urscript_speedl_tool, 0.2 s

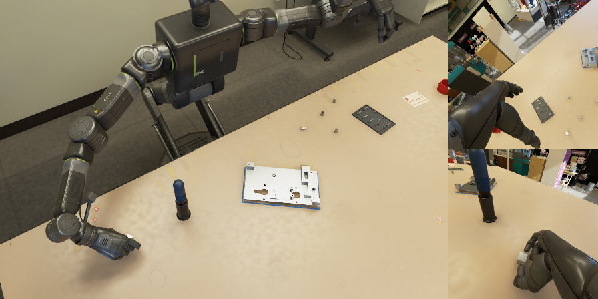R -301 1047 502, 20 89 41, 89 0 -45, 17, tips 16 24 106, 17 70 108, 7 43 74, -10 40 66, -22 39 60. L 504 689 1110, 0 100 0, -54 0 84, 96, tips 15 12 123, 21 -106 124, 4 -106 125, -13 -107 122, -28 -104 102. Base. Camera 1057, 0 77 64, 100 0 0

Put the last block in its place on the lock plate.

speedl(in_tool([-0.011, 0.003, 0.027, 0.00, 0.00, 0.00]), a=5) # right
rq_move(209) # right
set_thumb([0.000, 0.000, 0.000]) # right
set_index([0.000, 0.000, 0.000]) # right
set_middle([0.000, 0.000, 0.000]) # right
set_ring([0.000, 0.000, 0.000]) # right
set_little([0.000, 0.000, 0.000]) # right
speedl(in_tool([0.000, 0.000, 0.000, 0.00, 0.00, 0.00]), a=5) # left
rq_move(0) # left
set_thumb([0.000, 0.000, 0.000]) # left
set_index([0.000, 0.000, 0.000]) # left
set_middle([0.000, 0.000, 0.000]) # left
set_ring([0.000, 0.000, 0.000]) # left
set_little([0.000, 0.000, 0.000]) # left
set_base([0.000, 0.000, 0.00])
